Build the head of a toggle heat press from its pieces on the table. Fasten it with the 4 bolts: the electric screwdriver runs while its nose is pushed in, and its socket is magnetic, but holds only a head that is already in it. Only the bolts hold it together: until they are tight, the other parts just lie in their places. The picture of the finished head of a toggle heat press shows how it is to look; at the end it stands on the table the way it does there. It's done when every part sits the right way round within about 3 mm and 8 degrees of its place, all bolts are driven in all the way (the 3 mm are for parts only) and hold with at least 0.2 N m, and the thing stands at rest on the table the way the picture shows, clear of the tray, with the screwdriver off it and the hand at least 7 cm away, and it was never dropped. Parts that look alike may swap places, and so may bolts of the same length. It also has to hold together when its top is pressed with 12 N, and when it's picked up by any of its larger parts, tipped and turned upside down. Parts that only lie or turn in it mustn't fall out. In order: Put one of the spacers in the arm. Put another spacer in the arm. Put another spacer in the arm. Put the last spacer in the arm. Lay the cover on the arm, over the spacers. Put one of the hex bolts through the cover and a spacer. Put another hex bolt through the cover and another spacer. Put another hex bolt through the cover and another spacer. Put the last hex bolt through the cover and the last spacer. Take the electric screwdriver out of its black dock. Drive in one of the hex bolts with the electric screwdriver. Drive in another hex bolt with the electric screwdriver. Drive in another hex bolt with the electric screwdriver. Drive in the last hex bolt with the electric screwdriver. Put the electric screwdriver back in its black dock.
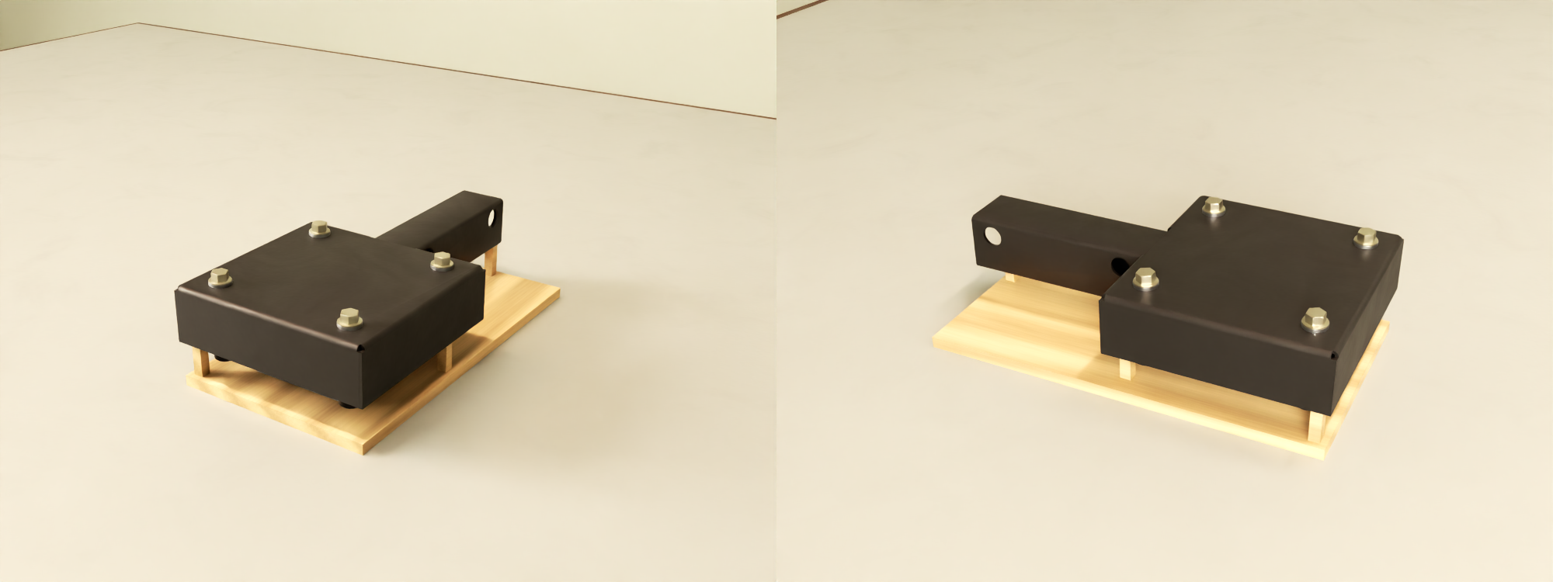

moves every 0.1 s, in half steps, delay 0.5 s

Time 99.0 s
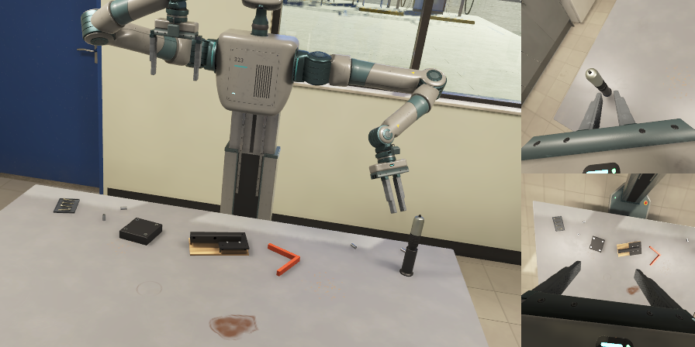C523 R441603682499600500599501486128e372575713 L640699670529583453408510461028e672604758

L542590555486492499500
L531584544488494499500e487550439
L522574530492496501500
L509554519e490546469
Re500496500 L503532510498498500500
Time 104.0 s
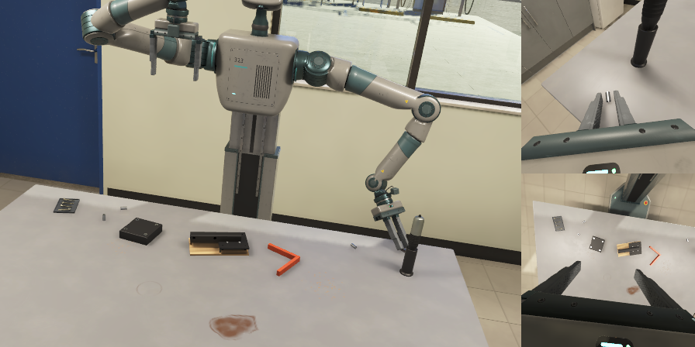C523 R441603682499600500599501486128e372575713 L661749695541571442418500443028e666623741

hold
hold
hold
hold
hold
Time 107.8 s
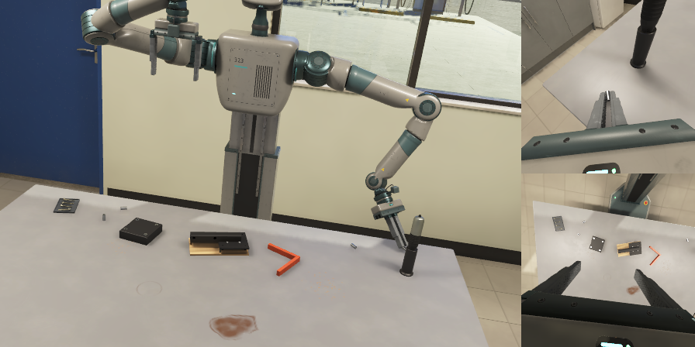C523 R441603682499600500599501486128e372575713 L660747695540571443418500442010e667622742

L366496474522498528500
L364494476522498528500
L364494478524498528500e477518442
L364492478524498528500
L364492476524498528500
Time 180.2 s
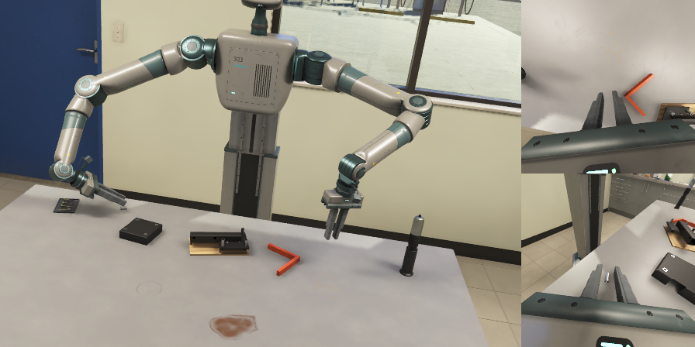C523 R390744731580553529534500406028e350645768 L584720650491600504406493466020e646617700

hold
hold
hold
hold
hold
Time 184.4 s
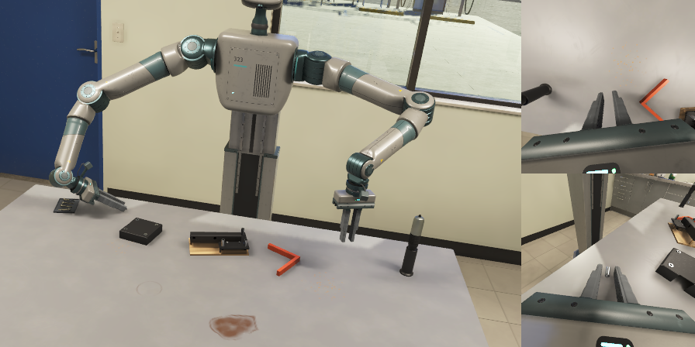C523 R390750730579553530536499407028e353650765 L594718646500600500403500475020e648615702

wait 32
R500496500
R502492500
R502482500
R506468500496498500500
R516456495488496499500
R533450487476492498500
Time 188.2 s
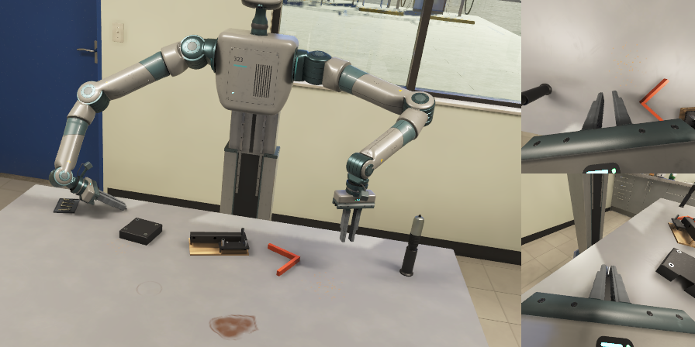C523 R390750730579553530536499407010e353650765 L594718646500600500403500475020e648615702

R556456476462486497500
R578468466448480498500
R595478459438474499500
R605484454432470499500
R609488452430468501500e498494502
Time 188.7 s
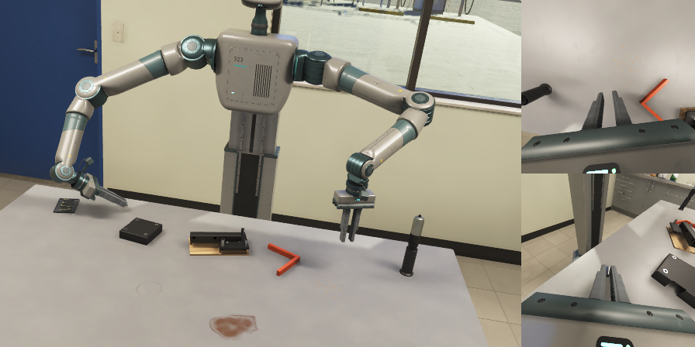C523 R391744730579554530538496408010e350646767 L594718646500600500403500475020e648615702

R609490452428466503500
R608490450428464505500
R611488451430462507500
R611488451433460511500
R609490452433460513500
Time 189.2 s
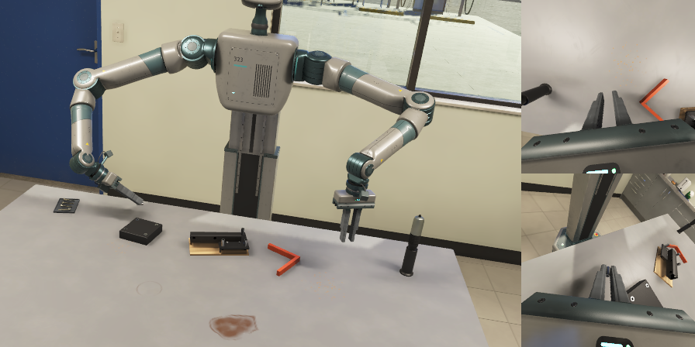C523 R410739721575564519553459426010e347640772 L594718646500600500403500475020e648615702

R606490450435458515500
R606488450437458517500e528536446
R608488450437456521500
R609488452440456523500
R607488452440454525500
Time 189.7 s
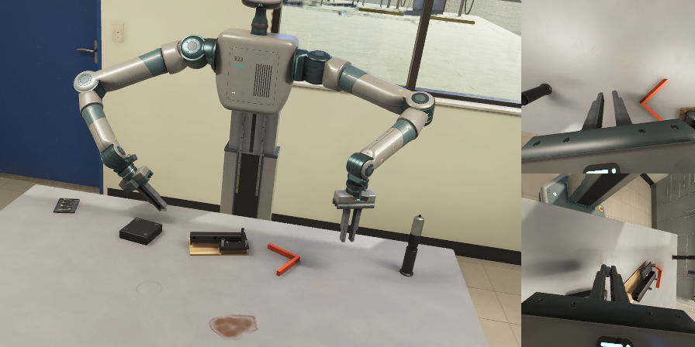C523 R434737710567574503572436473010e348642770 L594718646500600500403500475020e648615702

R605486450442454528500
R602486448444454530500
R602488448446454532500
R595496455450456532500
R583508462458462529500
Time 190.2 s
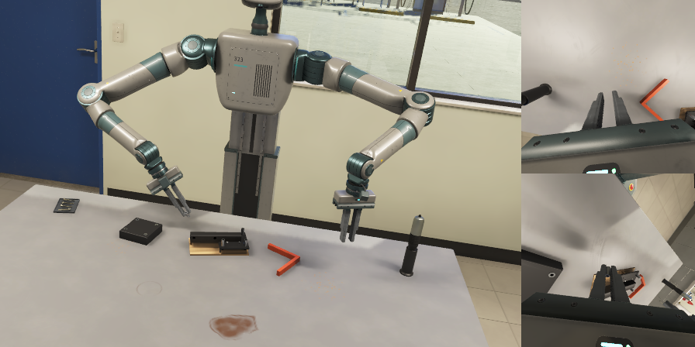C523 R455735700559580489580444523010e354650759 L594719646500600500403500475020e648615702

R562522473470472522500
R539534485481482515500
R520534494491490509500
R506526500
R500514502
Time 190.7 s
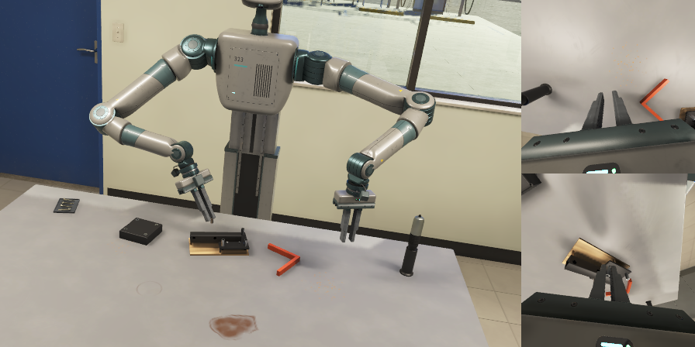C523 R480733688546584472570485570010e370664743 L594719646500600500403500475020e648615702

hold
R500500502
hold
hold
hold
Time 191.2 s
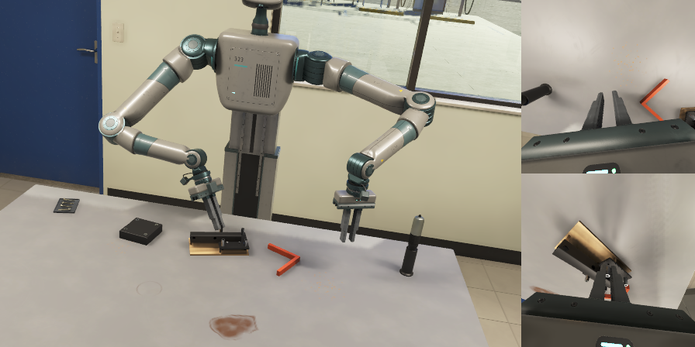C523 R487740685542585467562500578010e380670737 L594719646500600500403500475020e648615702

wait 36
R498500502
R496502502
R496506502
R498506502
R498506502
hold
R498504502
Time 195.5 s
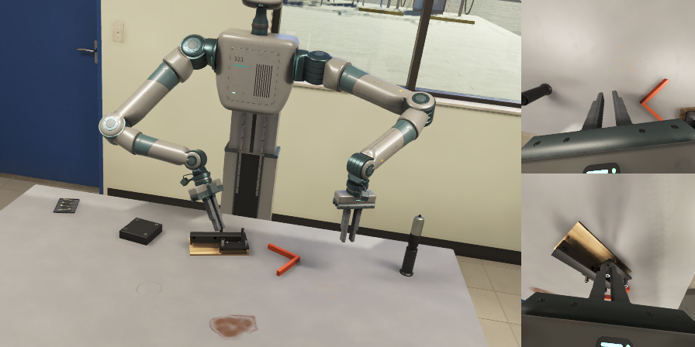C523 R487740685542585467562500578010e380671737 L594719646500600500403500475020e648615702

hold
hold
hold
R498500502
hold
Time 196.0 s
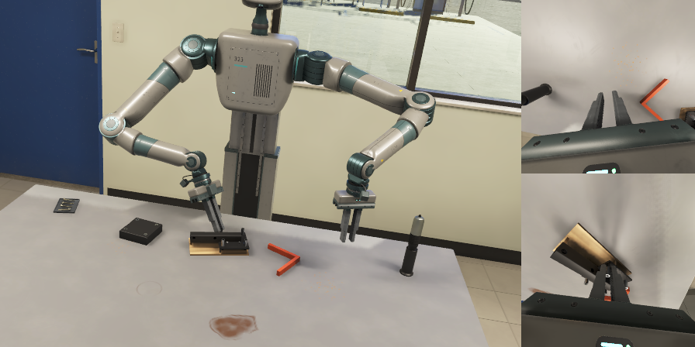C523 R487742685542585467562500578010e380671737 L594719646500600500403500475020e648615702

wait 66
R500500502500500500514
R500500502500500500510
hold
hold
hold
R498492502
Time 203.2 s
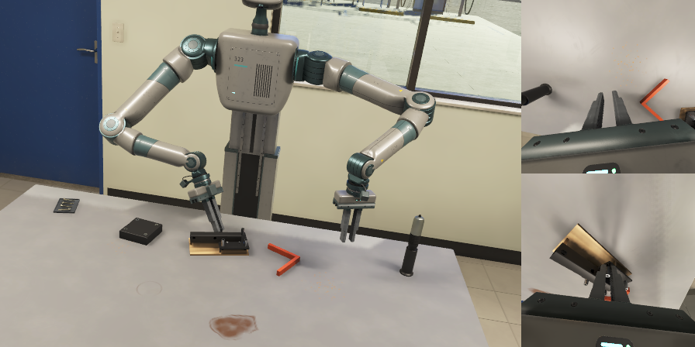C523 R487742685542585467562500578010e380671737 L594719646500600500403500475020e648615702

R498484502
R496466500
R496450500500502498500
R488438501506512496500
R476440504514522493540
R460454503523538486540
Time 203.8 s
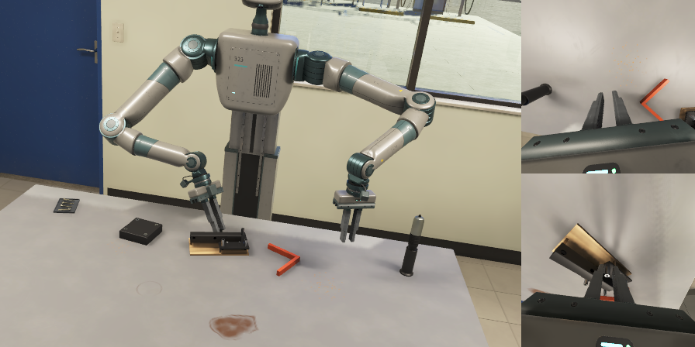C523 R487742685542585467562500578020e380671737 L594719646500600500403500475020e648615702

R448472500529550482540
R438490501535560479540
R432500501537564479540
R430504501537568479527
R430504501537568481500
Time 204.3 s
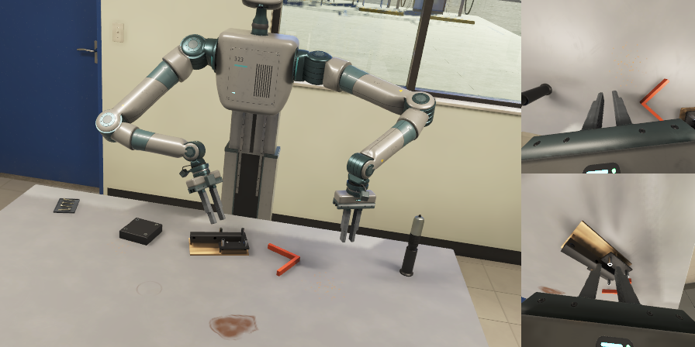C523 R484731685541585468569494573048e377668736 L594719646500600500403500475020e648615702

R428504501537568481500
R428504501537568481500
R428504499537568481500
R428504499537570483500
R430504501537570483500
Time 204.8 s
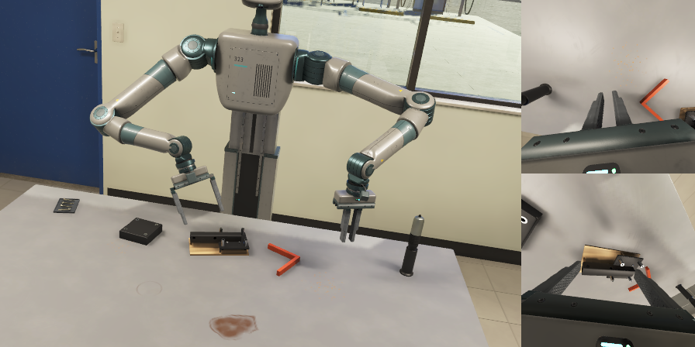C523 R471729685540587471590468529128e370666745 L594719646500600500403500475020e648615702

R428504501537570485500
R430502501537570485500
R430502501535570485500
R430502501535570487500
R428504503535570487500
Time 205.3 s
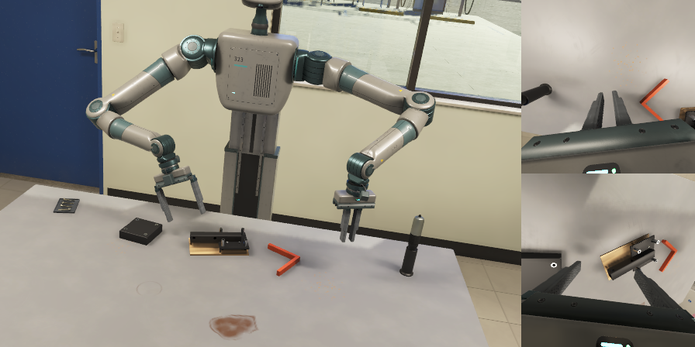C523 R455731684539589476584455470128e364663754 L594719646500600500403500475020e648615702

R428504501535570489500
R428504501535570489500
R430504499535572489500
R432504499533570489500
R436512501531566492500
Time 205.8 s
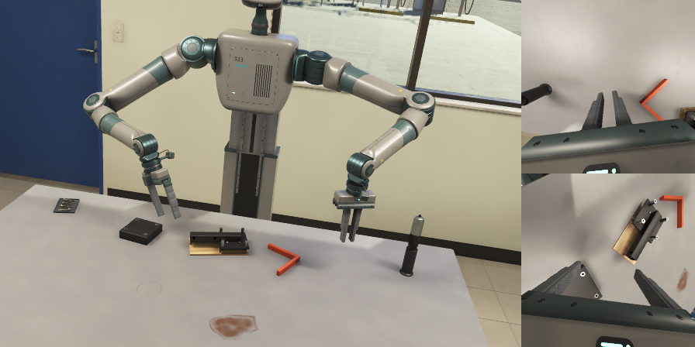C523 R439731684537591481549463421128e359660761 L594719646500600500403500475020e648615702

R442522502528560494500
R456532501522546496500
R468538502514532497500
R484534501508516499500
R492528503
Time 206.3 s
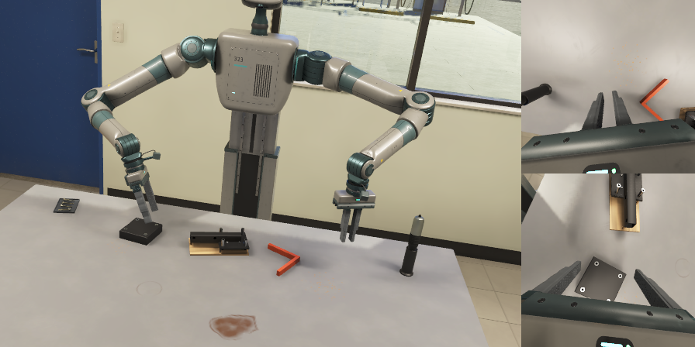C523 R425733684536592485502484401128e356657766 L594719646500600500403500475020e648615702

R498516502500502500500
hold
hold
hold
hold
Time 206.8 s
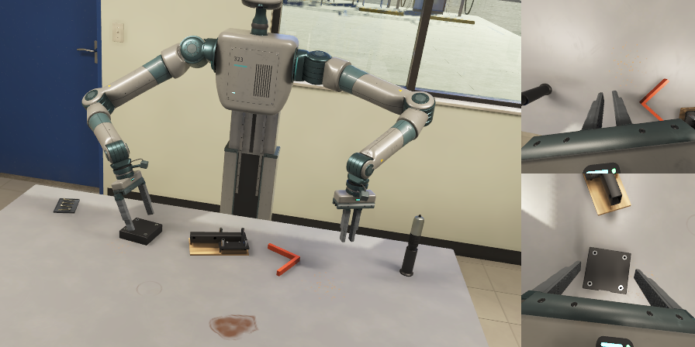C523 R416740684535593489469500405128e357658768 L594718646500600500403500475020e648615702

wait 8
R500500502
R500506502
R500514502
R500522502
R500526500
R502526502
R502522502
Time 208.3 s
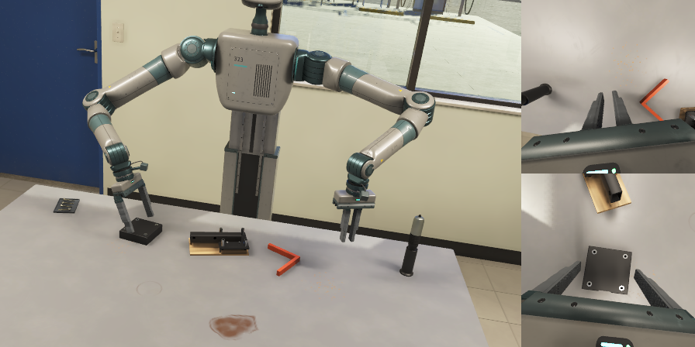C523 R416742684535593488468500405128e357659768 L594719646500600500403500475020e648615702

R500516502
hold
R500504502
hold
R500500502500500500472
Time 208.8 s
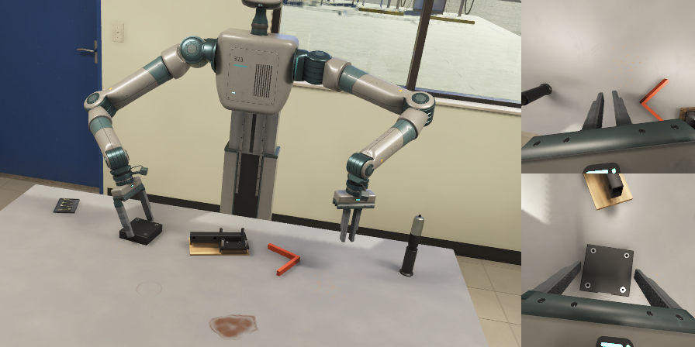C523 R416746684535593488468500405128e359661767 L594719646500600500403500475020e648615702

hold
hold
hold
hold
hold
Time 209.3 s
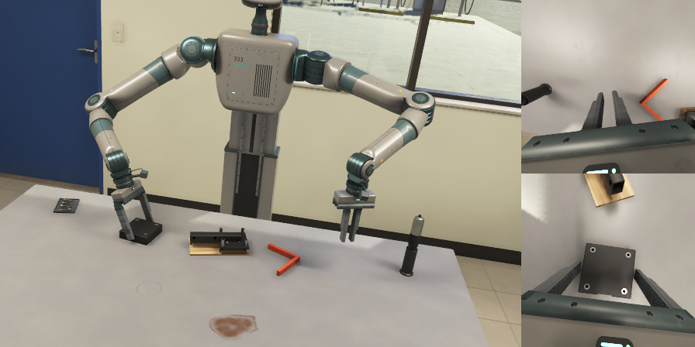C523 R416749684535593488468500405128e359662767 L594719646500600500403500475020e648615702

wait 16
R500494502
R500486502
R500468502
R500446502
R502420502
R508404501500498500500
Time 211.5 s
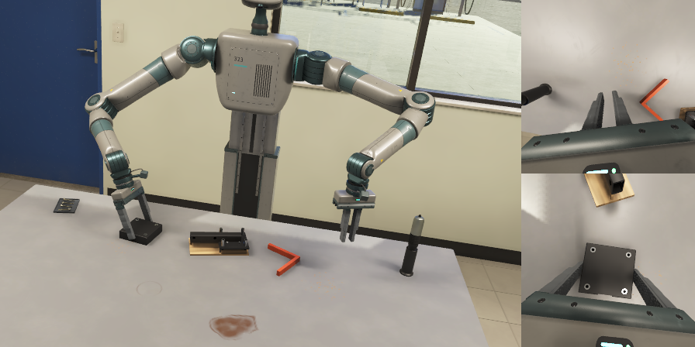C523 R416749684535593489468500405114e359662767 L594719646500600500403500475020e648615702

R528406498500494500500
R550420498500490500500
R578446494500486500500
R602468492500484500500
R618484491500480500500
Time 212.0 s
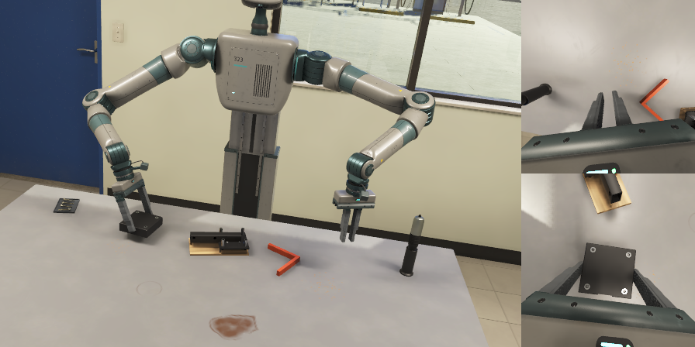C523 R416739684535593488468500405114e357658768 L594718646500600500403500475020e648615702

R625490488500480500500
R627492488500478500500
R627494488500478500500
R628494490500478500500
R628494490500480498500
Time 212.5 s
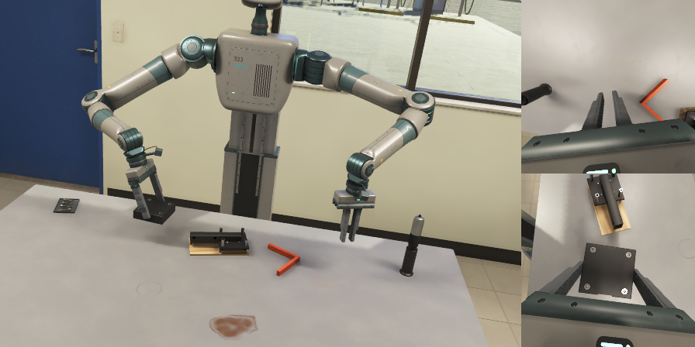C523 R431726683535593492476500403114e358657761 L594718646500600500403500475020e648615702

R628494490500480498500
R626494490500478498500
R626494490500478498500
R625494488500478498500
R616504491500482498500
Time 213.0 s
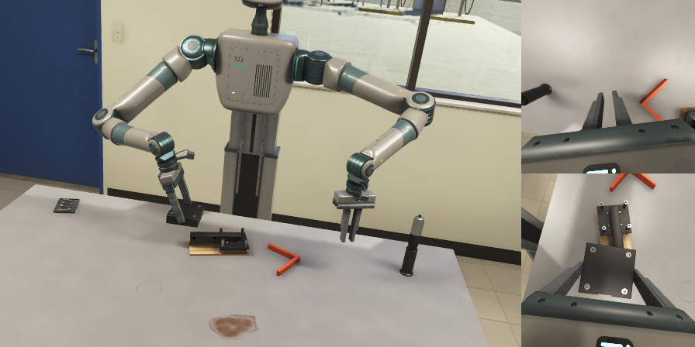C523 R459725680535594498493500400114e373668744 L594719646500600500403500475020e648615702

R600514492498484498500
R572528497498488498500
R546532499498492498500
R520530498
R506520502
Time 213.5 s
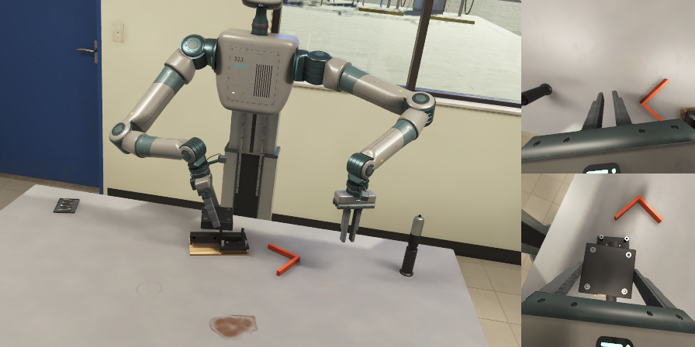C523 R484725678536593504508501400114e393674727 L594719646500600500403500475020e648615702

R500510502
R498502502500500500500
hold
R498498502
hold
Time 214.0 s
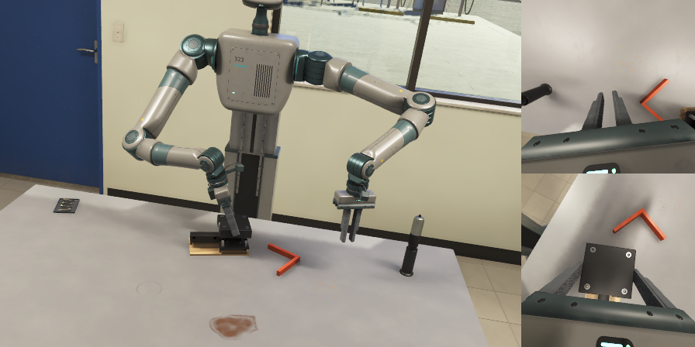C523 R500731676536593506516500401114e406677721 L594719646500600500403500475020e648615702

hold
hold
hold
hold
hold
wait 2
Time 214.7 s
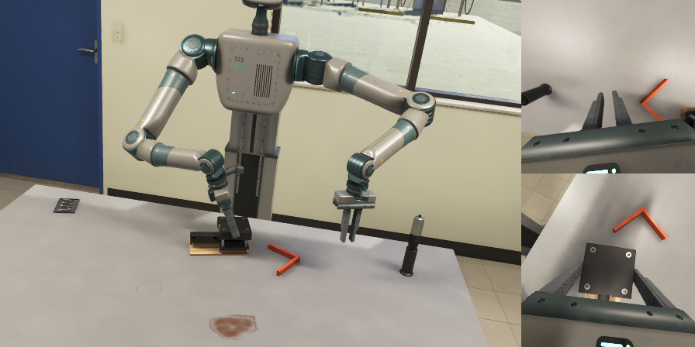C523 R500732676536593506516500401114e406678721 L594719646500600500403500475020e648615702

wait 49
R498502504
R498506504
R496510502
R496512502
R498518502
R498522502
R498526500
R498522500
R498514502
hold
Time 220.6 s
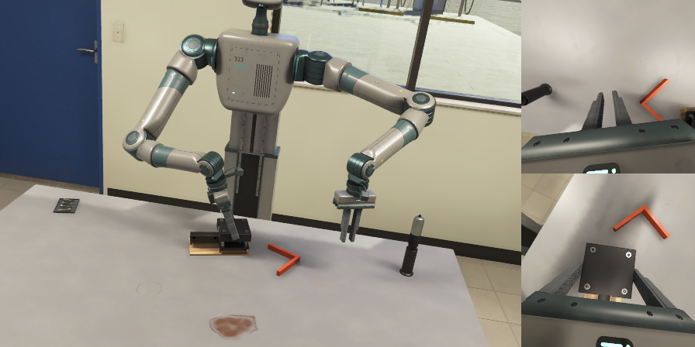C523 R500735676536593506516500401114e406678722 L594719646500600500403500475020e648615702

hold
hold
hold
hold
hold
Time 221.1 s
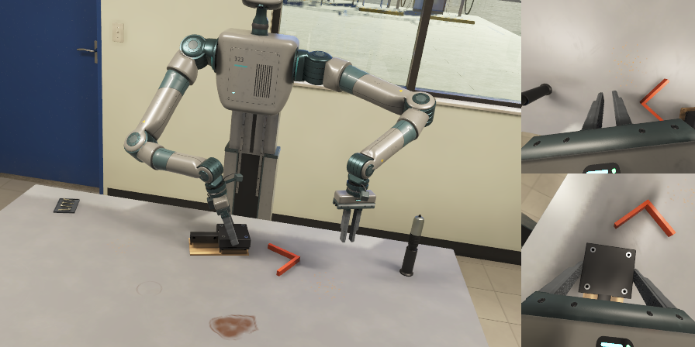C523 R500740676536593506516500401114e407680723 L594719646500600500403500475020e648615702

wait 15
R500500502
R500504502
R500506502
R498504502
R498504502
R498504502
hold
hold
hold
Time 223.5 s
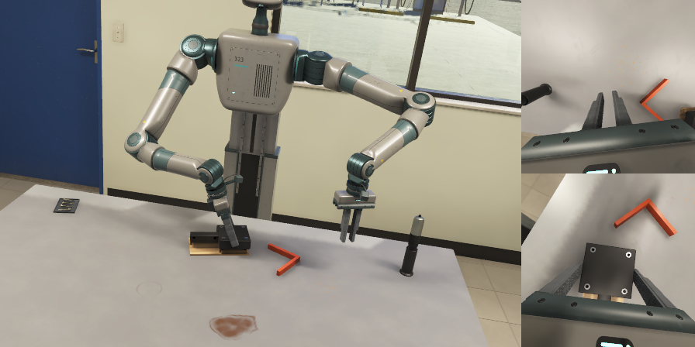C523 R500741676536593506516500401114e407680724 L594719646500600500403500475020e648615702

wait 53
R498500502500500500514
hold
hold
hold
hold
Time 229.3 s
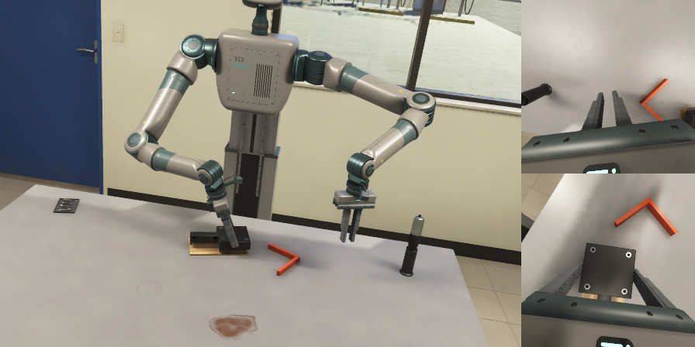C523 R500742676536593506516500401114e407681724 L594719646500600500403500475020e648615702

R498494502
R498486502
R498474502e502498494
R496460502
R486452505500500502500
R471446508500502504460
R443456516500502506460
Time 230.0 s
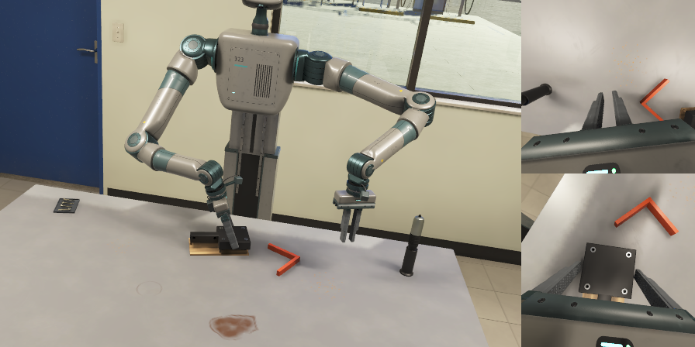C523 R500742676536593506516500401128e407681724 L594719646500600500403500475020e648615702

R419470522501502508460
R396486530501504510460
R384496533501504512460
R374502536501506512470
R372504534501506512500e420474554
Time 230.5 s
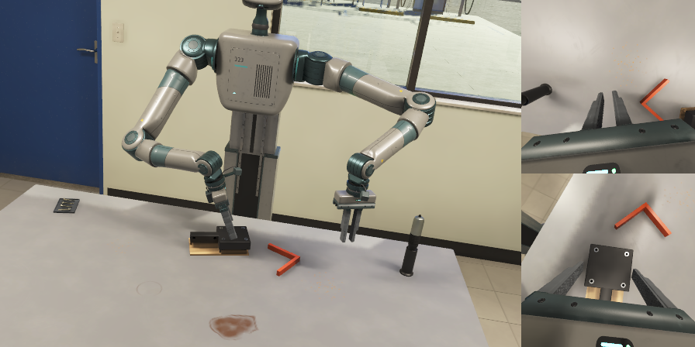C523 R497733677535594506516501401101e405679723 L594719646500600500403500475020e648615702

R370506534501506512500
R370506532501504514500
R370506534501504514500
R372504534501504514500
R372504536501506514500
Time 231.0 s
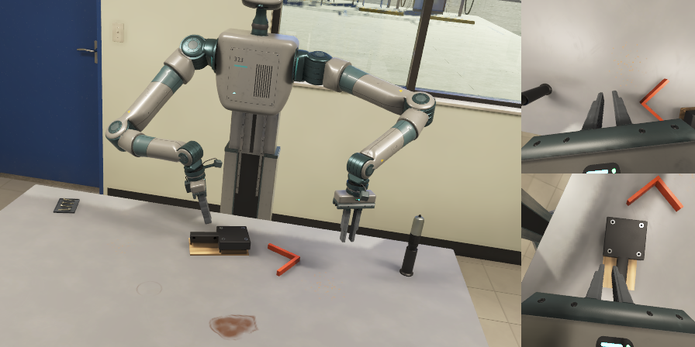C523 R473731683527596505512502401018e389673730 L594719646500600500403500475020e648615702

R372506536501506512500
R372506534501506512500
R370504532501506512500
R372504532499506514500
R372504534499506514500
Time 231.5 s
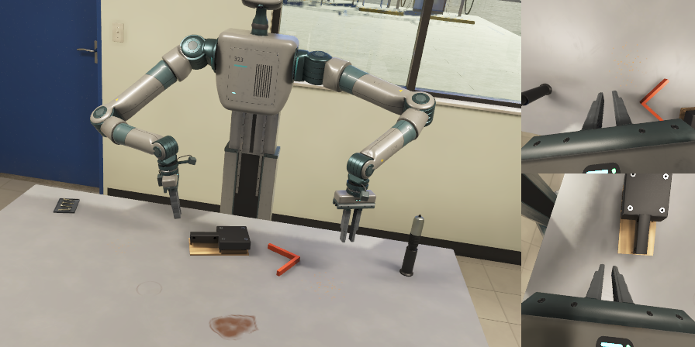C523 R445733690518598505508503400018e371666743 L594719646500600500403500475020e648615702

R372504536499504514500
R370504536499504514500
R372504536499506514500
R372504534499506512500
R372504532499506512500
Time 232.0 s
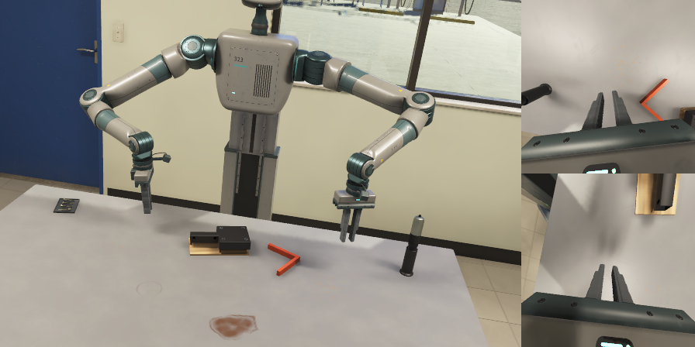C523 R417734697509600504503504400018e357654757 L594719646500600500403500475020e648615702

R372506534499506512500
R374504534499506514500
R374504536499506514500
R374502534499506514500
R376504533497504514500
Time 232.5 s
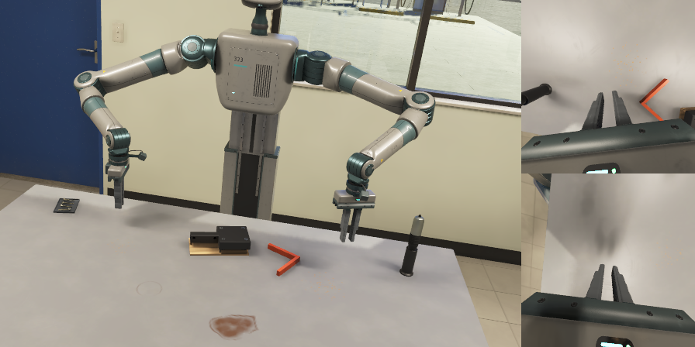C523 R388735704499600503499503400018e348642770 L594718646500600500403500475020e648615702

R384510533497504512500
R394518530497504510500
R416530524499504508500
R441536517499502508500
R469534510
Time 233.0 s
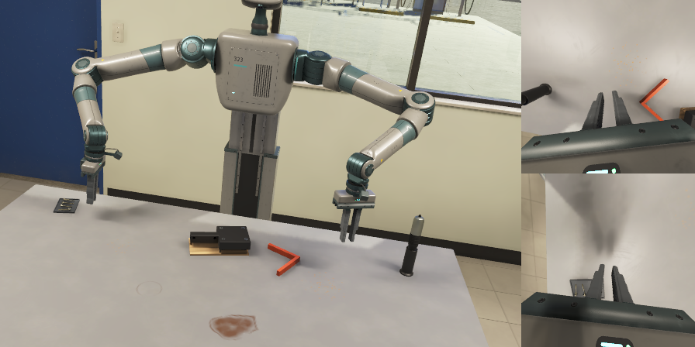C523 R361737711490599503494502400018e343631780 L594718646500600500403500475020e648615702

R486526505
R498516502
hold
hold
hold
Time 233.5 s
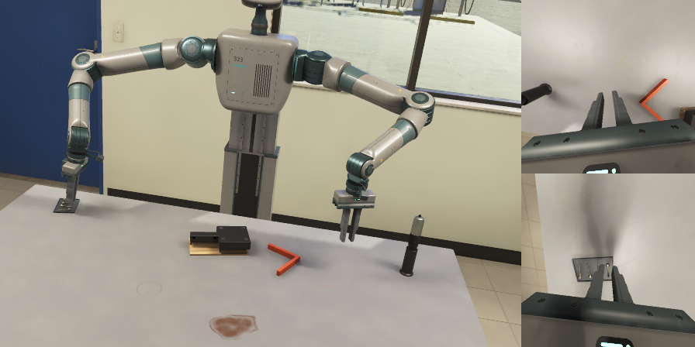C523 R341743716483599502492501400018e342627784 L594718646500600500403500475020e648615702

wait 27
R500500500
R500504500500502500500
R502510500
R502516500
R502520502
R504518502
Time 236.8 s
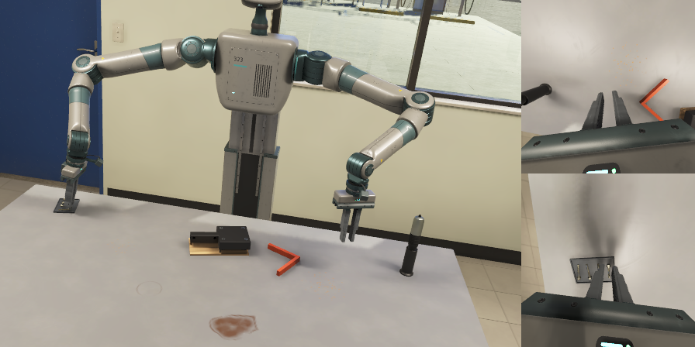C523 R340746717482598502492500400018e342629784 L594718646500600500403500475020e648615702

R504512500500500500497
R502504498500500500507
R502500494
R501500490
R501500488
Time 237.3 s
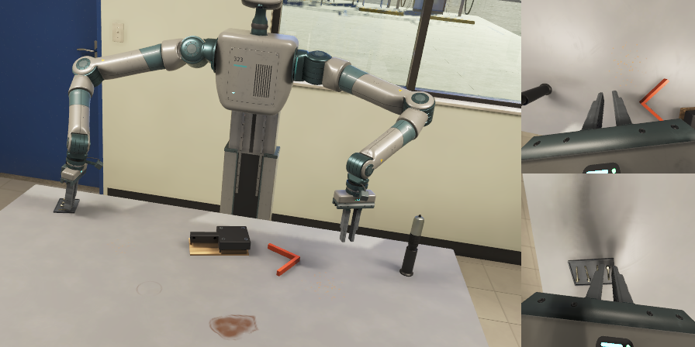C523 R340749716483598502491500400018e343631783 L594718646500600500403500475020e648615702

R499498490
R499500492
R498502498
R498504500
hold
